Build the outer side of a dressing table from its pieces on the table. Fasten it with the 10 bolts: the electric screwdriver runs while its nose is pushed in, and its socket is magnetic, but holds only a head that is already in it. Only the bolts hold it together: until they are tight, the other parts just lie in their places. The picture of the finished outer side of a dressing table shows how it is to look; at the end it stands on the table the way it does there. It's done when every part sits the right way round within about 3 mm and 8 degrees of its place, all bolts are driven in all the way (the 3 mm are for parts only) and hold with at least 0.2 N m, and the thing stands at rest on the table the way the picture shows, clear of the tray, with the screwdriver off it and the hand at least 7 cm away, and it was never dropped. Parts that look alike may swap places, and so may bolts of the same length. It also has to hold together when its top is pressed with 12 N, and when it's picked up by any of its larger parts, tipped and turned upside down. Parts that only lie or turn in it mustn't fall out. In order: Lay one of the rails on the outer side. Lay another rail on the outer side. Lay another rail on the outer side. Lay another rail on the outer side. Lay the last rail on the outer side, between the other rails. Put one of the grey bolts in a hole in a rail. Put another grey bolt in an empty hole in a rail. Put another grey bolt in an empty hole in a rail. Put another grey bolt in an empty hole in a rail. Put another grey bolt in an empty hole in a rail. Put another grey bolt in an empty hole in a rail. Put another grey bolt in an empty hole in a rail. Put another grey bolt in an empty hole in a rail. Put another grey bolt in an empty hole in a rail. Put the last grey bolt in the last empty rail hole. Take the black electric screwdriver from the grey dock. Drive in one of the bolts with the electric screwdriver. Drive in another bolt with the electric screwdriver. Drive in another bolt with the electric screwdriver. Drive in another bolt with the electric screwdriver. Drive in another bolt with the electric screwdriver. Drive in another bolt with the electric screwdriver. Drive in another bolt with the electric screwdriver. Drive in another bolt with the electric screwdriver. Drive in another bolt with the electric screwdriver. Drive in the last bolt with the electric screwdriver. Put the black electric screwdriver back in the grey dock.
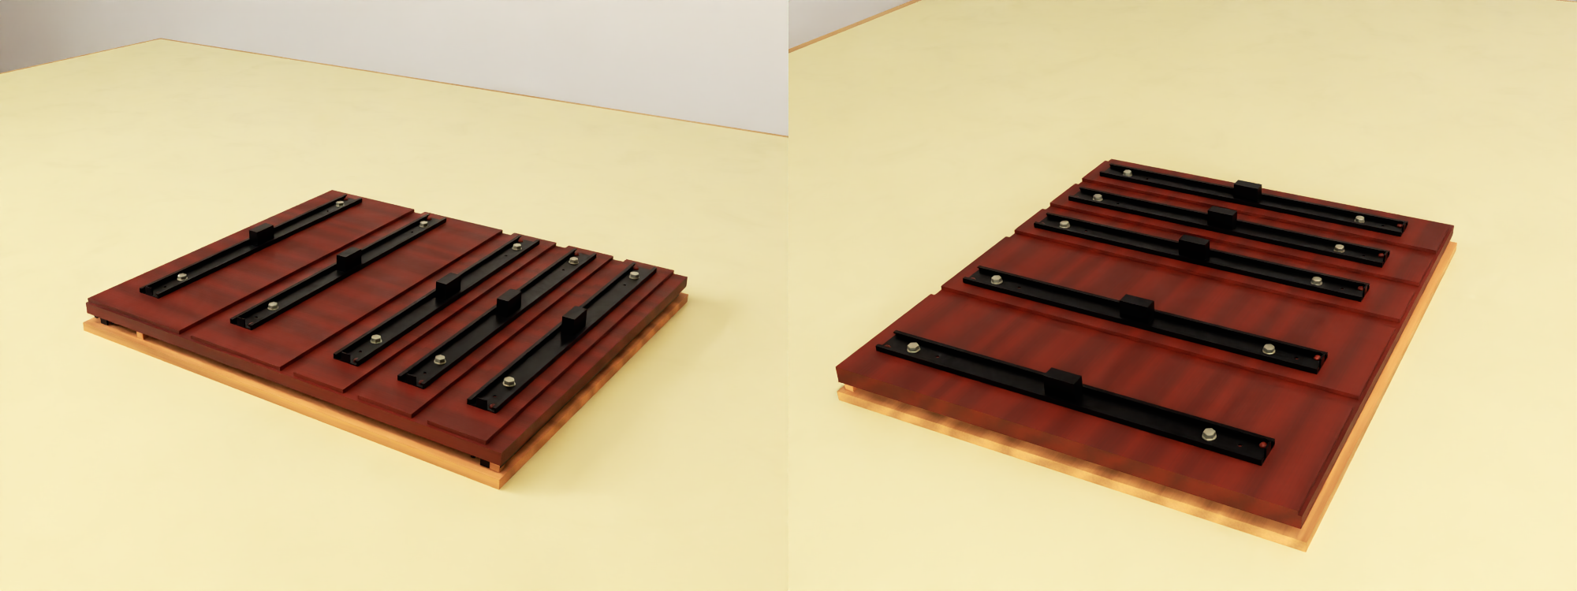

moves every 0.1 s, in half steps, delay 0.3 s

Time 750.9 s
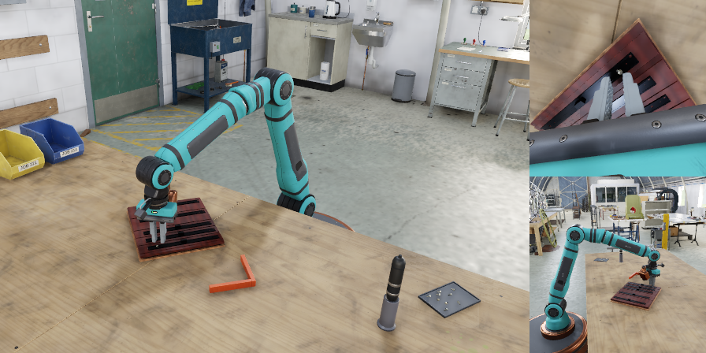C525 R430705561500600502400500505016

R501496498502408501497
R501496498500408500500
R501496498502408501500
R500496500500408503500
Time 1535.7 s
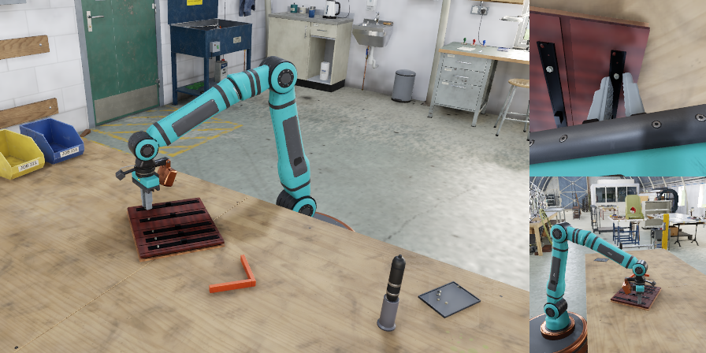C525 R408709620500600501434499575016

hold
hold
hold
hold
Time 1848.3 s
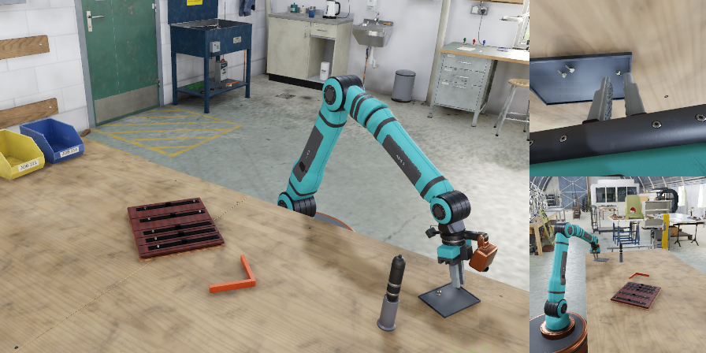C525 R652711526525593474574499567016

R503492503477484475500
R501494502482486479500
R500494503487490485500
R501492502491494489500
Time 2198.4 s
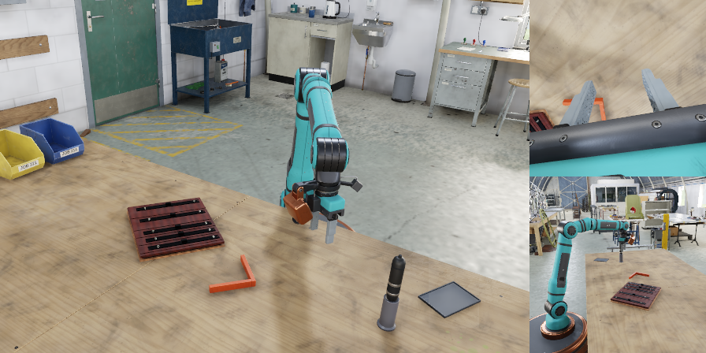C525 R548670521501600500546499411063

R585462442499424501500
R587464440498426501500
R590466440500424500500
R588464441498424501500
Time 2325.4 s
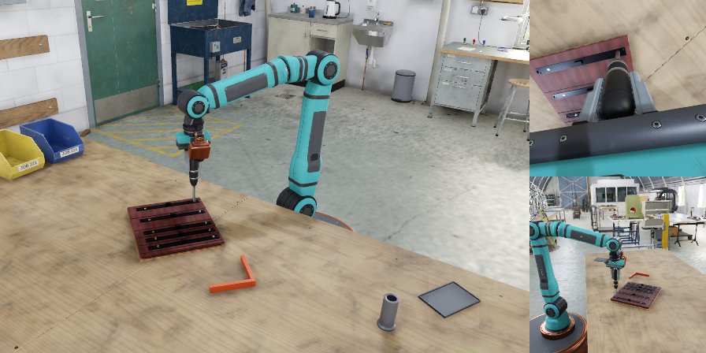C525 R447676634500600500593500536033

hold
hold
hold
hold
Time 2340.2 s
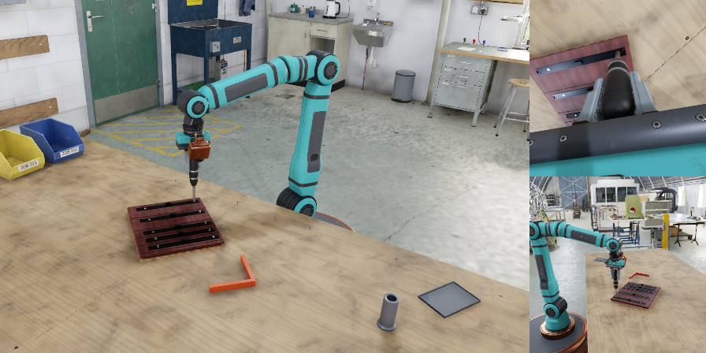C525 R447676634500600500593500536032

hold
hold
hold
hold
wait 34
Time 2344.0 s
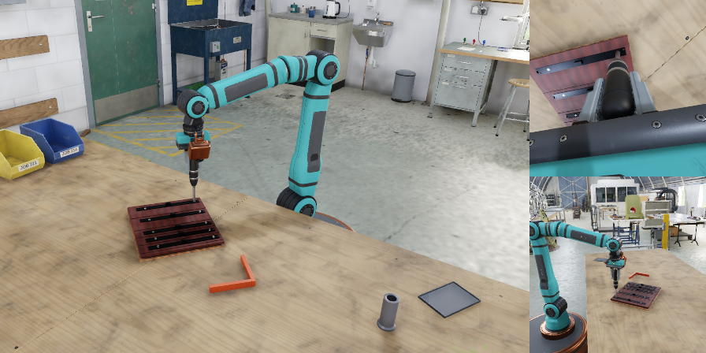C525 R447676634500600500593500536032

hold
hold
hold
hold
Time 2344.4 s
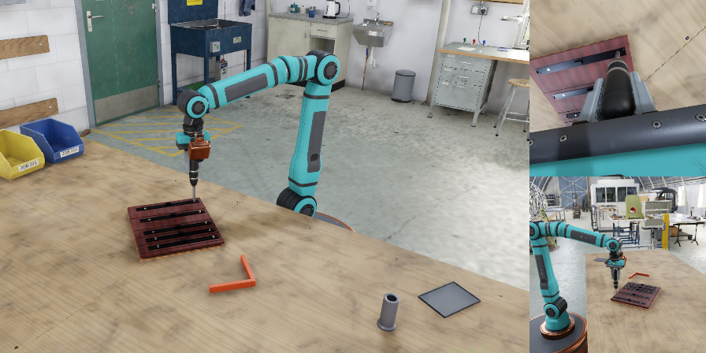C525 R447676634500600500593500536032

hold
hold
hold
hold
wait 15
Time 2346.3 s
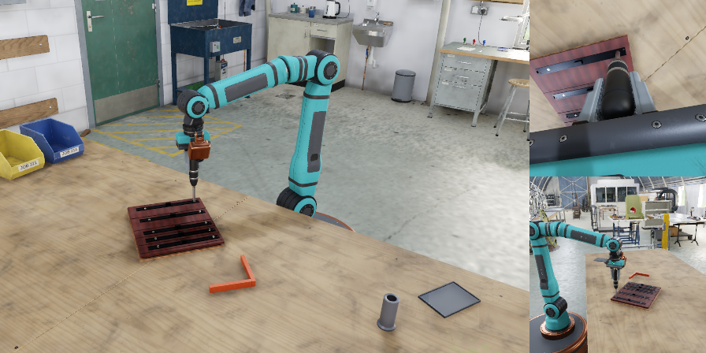C525 R447676634500600500593500536032

hold
hold
hold
hold
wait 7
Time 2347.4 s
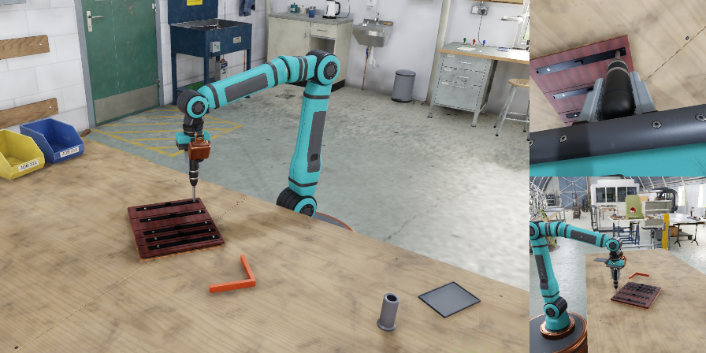C525 R447676634500600500593500536032

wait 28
R502504501
R502500501
R502496501
R502492501
R502492501
R504494501
hold
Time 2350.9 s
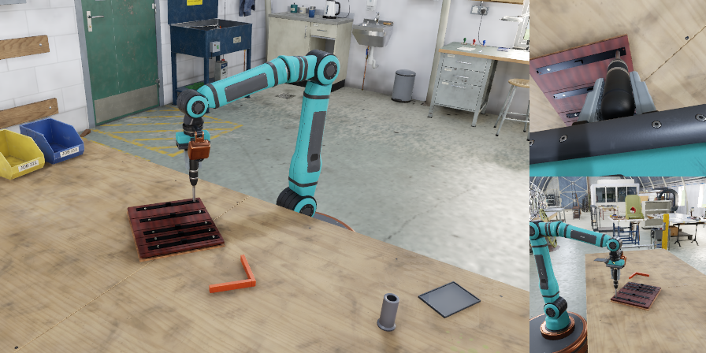C525 R447676634500600500593500536032

R504500501
R504502501
R504508501
R504512501
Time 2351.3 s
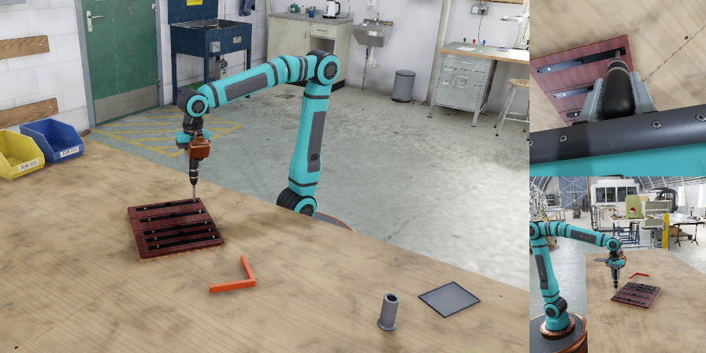C525 R447675634500600500593500536032

R502512501
R502510501
hold
hold
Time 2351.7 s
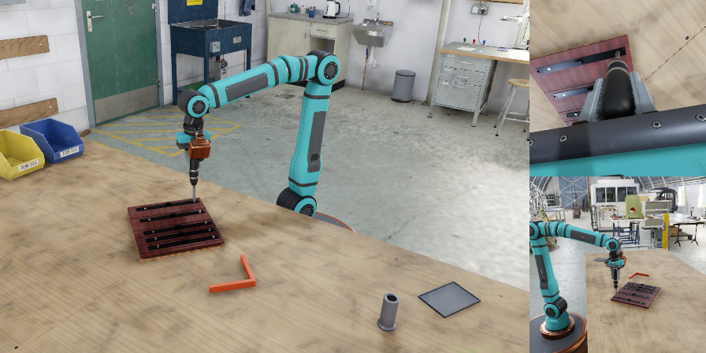C525 R447675634499600500593501536032

hold
hold
hold
hold
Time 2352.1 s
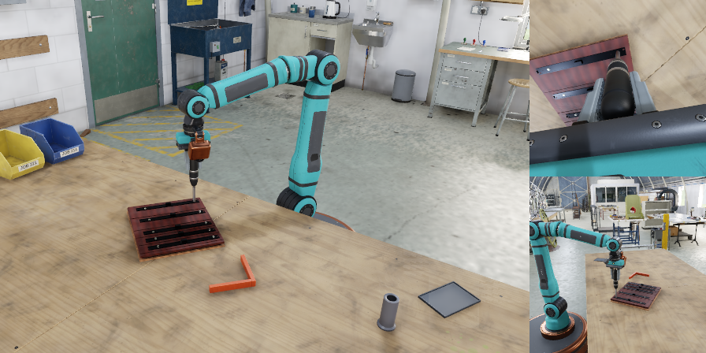C525 R447676634499600500593501536032

hold
hold
hold
hold
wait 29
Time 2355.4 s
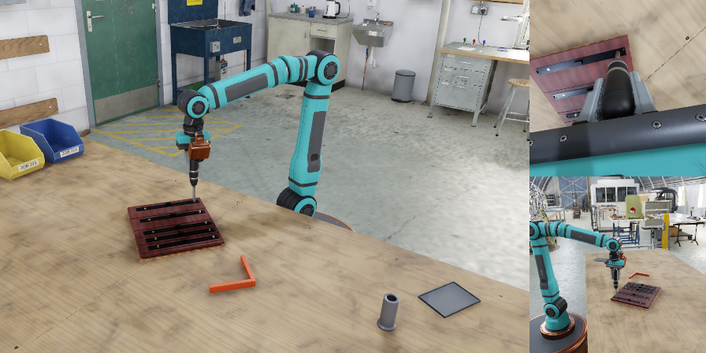C525 R447676634500600500593501536032

hold
hold
hold
hold
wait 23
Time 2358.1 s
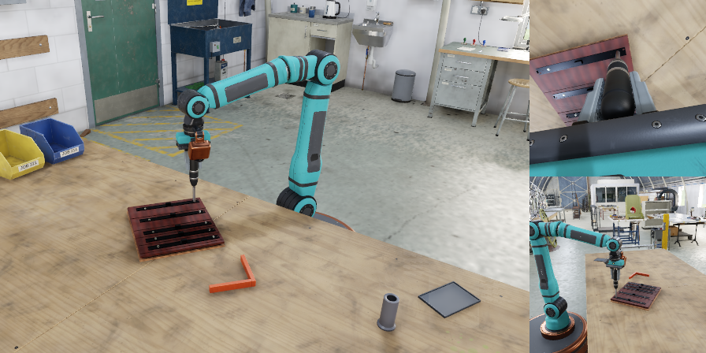C525 R447676634500600500593501536032

hold
hold
hold
hold
hold
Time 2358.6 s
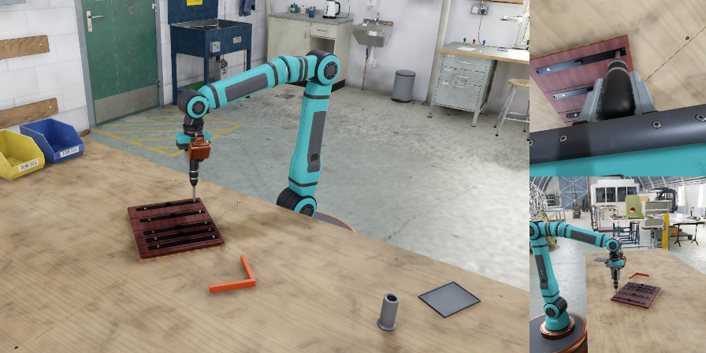C525 R447676634500600500593501536032

hold
hold
hold
hold
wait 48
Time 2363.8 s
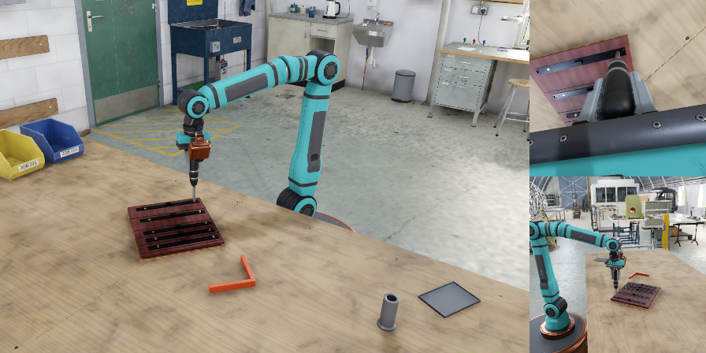C525 R447676634500600500593501536032

hold
hold
hold
hold
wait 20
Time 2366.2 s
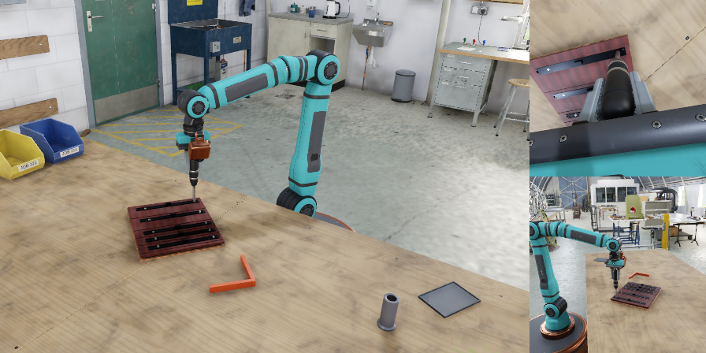C525 R447676634500600500593501536032

R504502501
R504484501
R507466494
R513460462
R520462426
R526474405
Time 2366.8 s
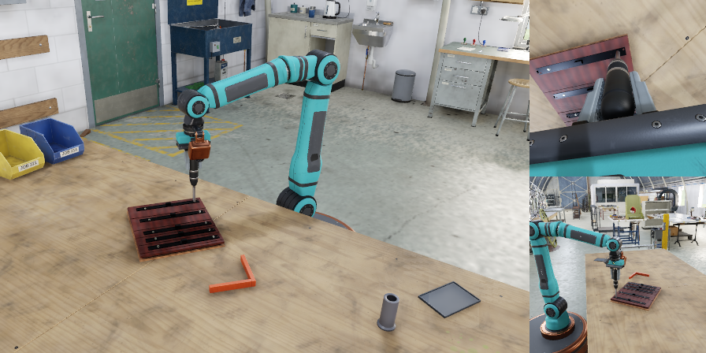C525 R447675634499600500593501536032

R526486407
R521498429
R514504452
R507508477
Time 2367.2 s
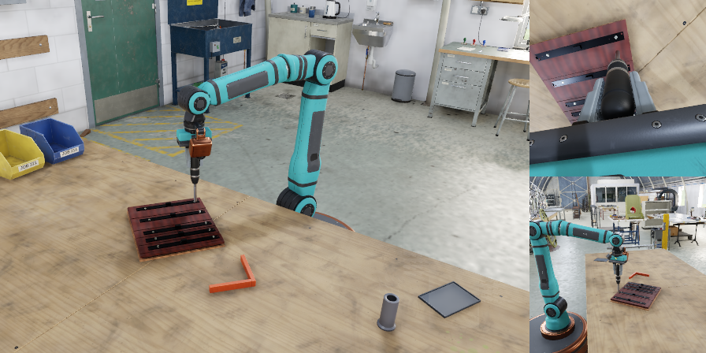C525 R450670625500600500593500536032

R503508493
R500506500
R502504501
hold
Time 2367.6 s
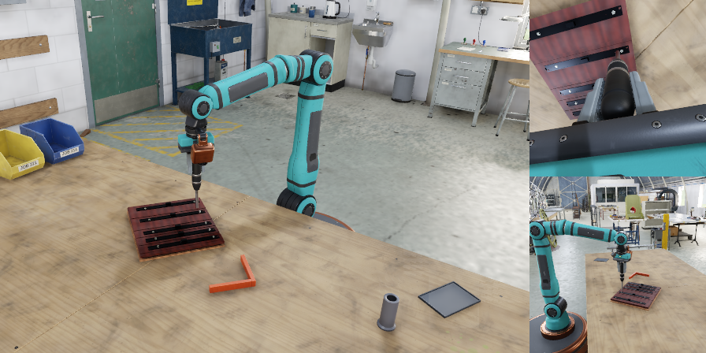C525 R452671615500600500593500536032

hold
hold
hold
hold
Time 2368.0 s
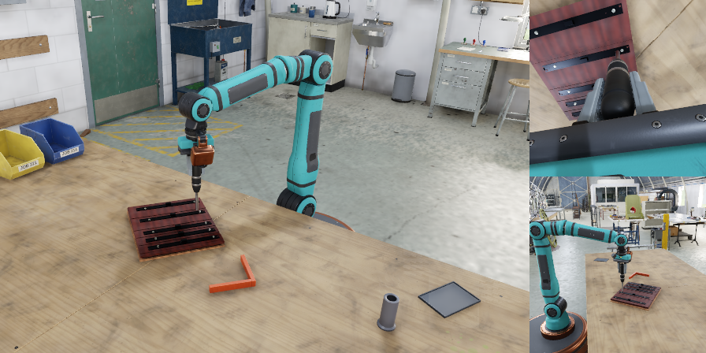C525 R452672615500600500593500536032

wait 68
R507496505
R512496507
R517498507
R515500506
R512502503498500499500
hold
R504500501
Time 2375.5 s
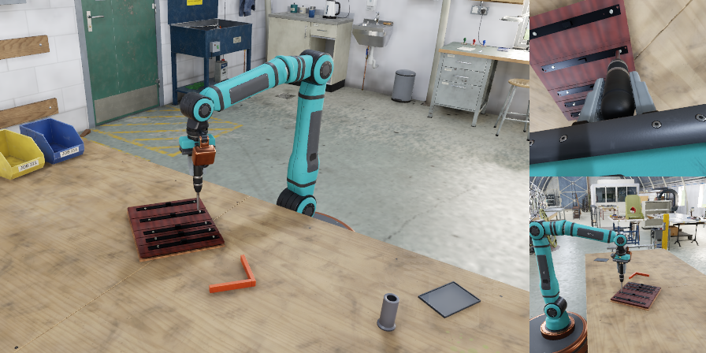C525 R454672615500600500593500536032

R501500503
R501502503
R501502503
R500502500
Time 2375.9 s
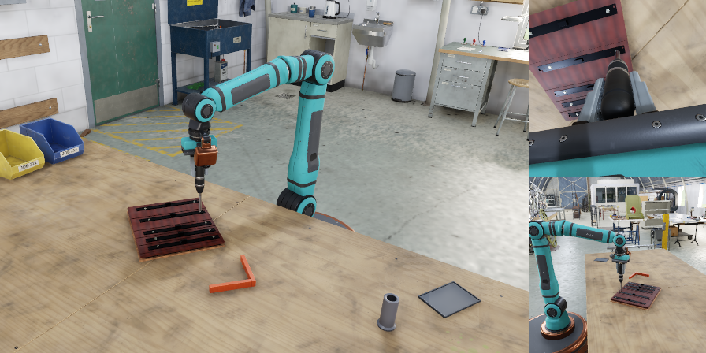C525 R455673615500600499593500536032

R500504500
R500506500
R502506501
hold
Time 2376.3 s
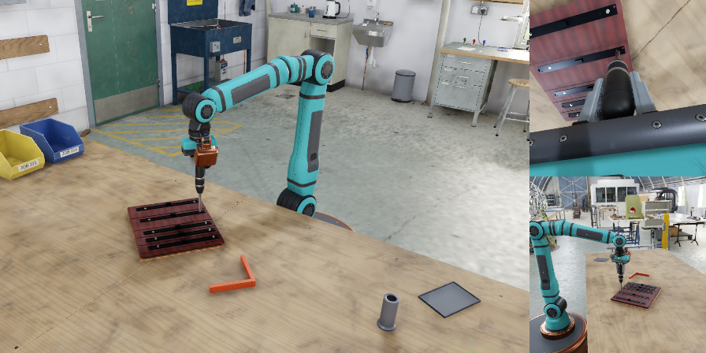C525 R455674616500600499593500536032

hold
R502504501
R502508501
R502510501
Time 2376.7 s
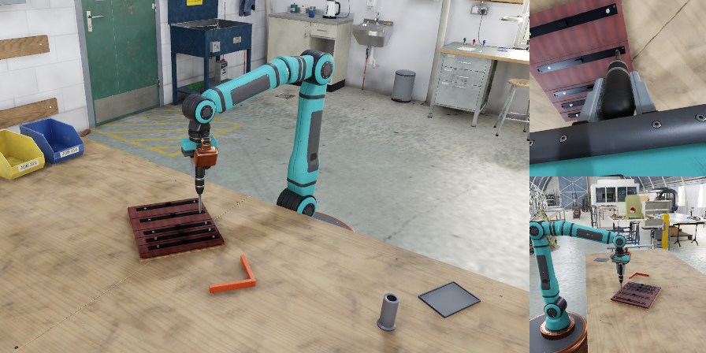C525 R455674616500600499593500536032

R500512500
R502512501
R502510501
R502510501
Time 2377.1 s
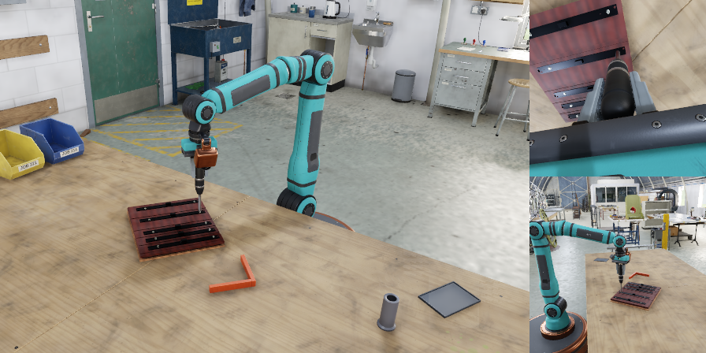C525 R455675616500600500593501536032

hold
hold
hold
hold
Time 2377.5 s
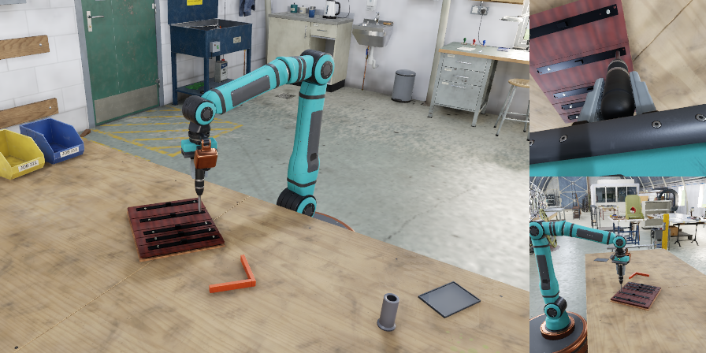C525 R455675616500600499593500536032

hold
hold
hold
hold
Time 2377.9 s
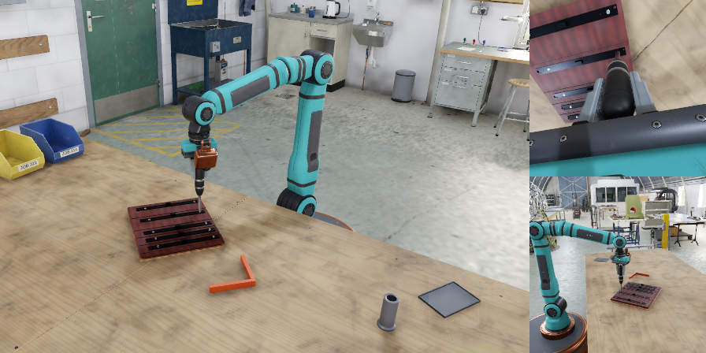C525 R455675616500600499593500536032

hold
hold
hold
hold
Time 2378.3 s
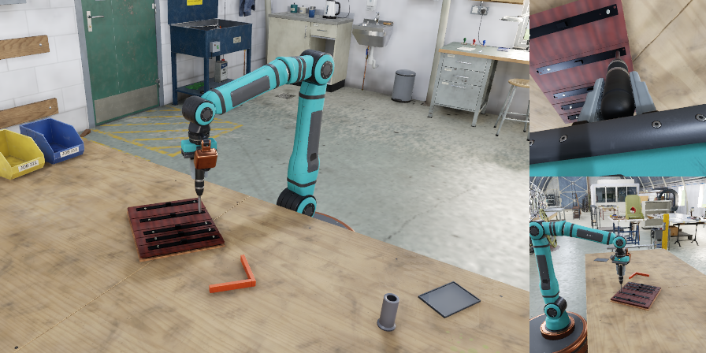C525 R455676616500600499593500536032

hold
hold
hold
hold
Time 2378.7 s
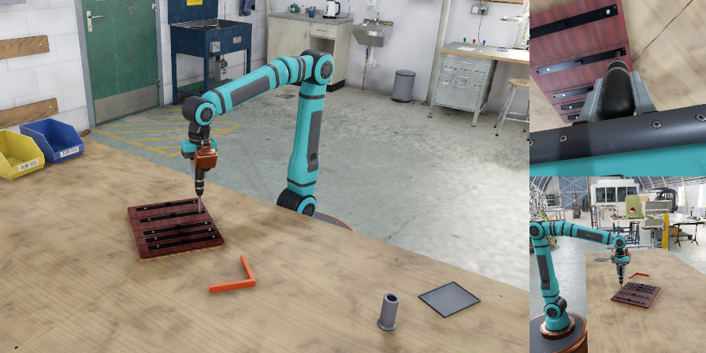C525 R455676616500600499593500536032

hold
R502506501
hold
R502504501500500500500
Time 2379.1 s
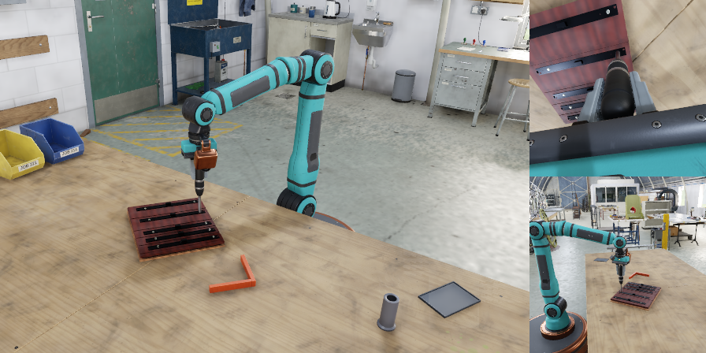C525 R455676616500600500593500537032

hold
hold
hold
hold
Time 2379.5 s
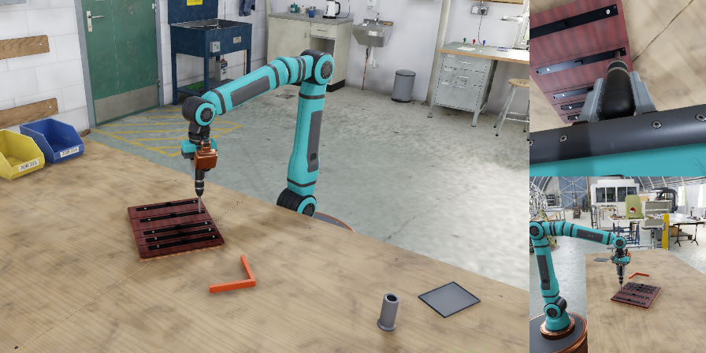C525 R455676616500600499593500536032

hold
hold
hold
hold
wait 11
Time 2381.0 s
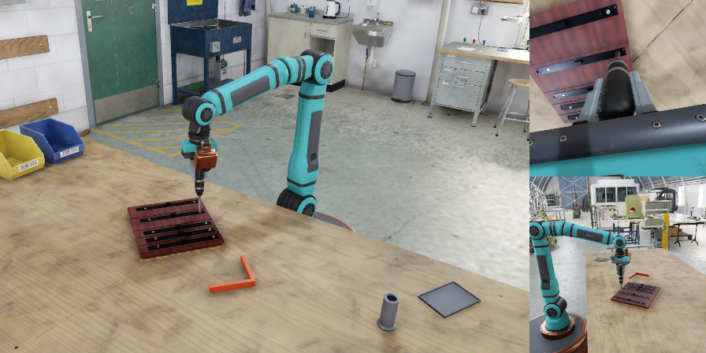C525 R455676616500600500593500537032

hold
hold
hold
hold
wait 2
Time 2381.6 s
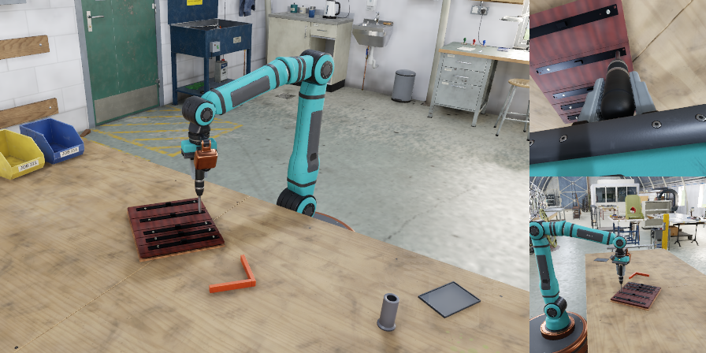C525 R455676616500600500593500537032

hold
hold
hold
hold
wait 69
